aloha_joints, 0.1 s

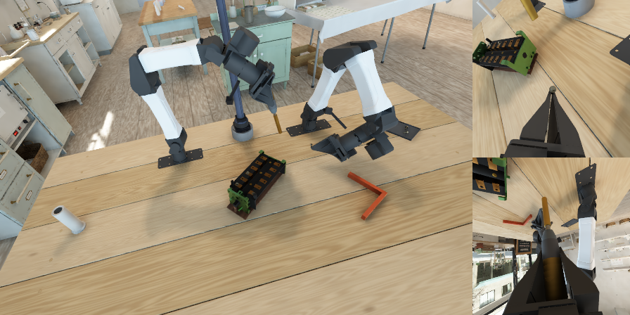R joints 73 -7 93 42 90 0, 176 76 261, 23 76 -61, -96 30 0, 30. L joints -13 17 121 72 47 8, 253 223 71, -20 -75 -63, -61 60 -51, 3. Camera 820 -148 682, -70 9 -70, 23 97 -11
[-0.235, 0.291, 2.111, 1.263, 0.822, 0.140, 0.05, 1.270, -0.124, 1.623, 0.729, 1.570, 0.002, 0.39]

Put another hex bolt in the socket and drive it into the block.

[-0.144, 0.291, 2.169, 1.264, 0.764, 0.322, 0.00, 1.270, -0.124, 1.623, 0.729, 1.570, 0.002, 0.33]
